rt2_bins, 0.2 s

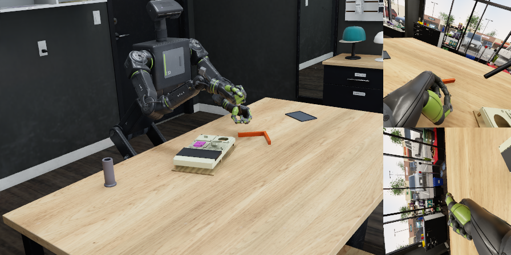R 748 -251 291, 80 54 25, 55 -53 -64, 0, tips 54 100 77, 22 32 65, 5 28 63, -11 27 62, -27 37 70. L 603 -98 67, 49 -66 -57, -83 -55 -8, 0, tips 18 -38 106, 19 -51 108, 7 -44 67, -10 -41 60, -21 -40 54. Base. Camera 1712 -1724 731, -62 71 -32, 76 64 -6

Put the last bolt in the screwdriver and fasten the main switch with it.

0 122 139 113 123 136 118 255 128 128 128 128 128 128 128 128 128 128 128 128 128 128 128 129 129 127 128 115 144 255 128 128 128 128 128 128 128 128 128 128 128 128 128 128 128 128 128 128
